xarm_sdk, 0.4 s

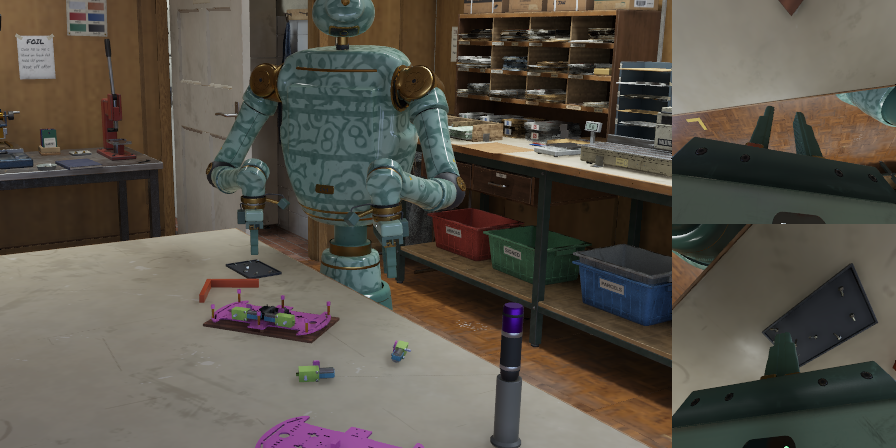R 291 -140 43, 0 0 -100, 80 61 0, 0. L 471 367 108, -6 6 -100, -79 -62 1, 28. Base. Camera 2063 1158 626, -84 -49 -23, -51 86 1
right.set_servo_cartesian([290.9, -140.1, 42.6, -179.9, -0.1, 127.3])
right.set_gripper_position(0)
left.set_servo_cartesian([471.5, 367.2, 108.4, 179.4, 4.7, -52.1])
left.set_gripper_position(218)
base.move(0.0, 0.0, 0.0)

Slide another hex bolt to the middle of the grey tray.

right.set_servo_cartesian([281.9, -139.1, 24.8, -180.0, -0.1, 127.3])
left.set_servo_cartesian([471.8, 367.4, 108.4, 179.5, 4.8, -52.1])
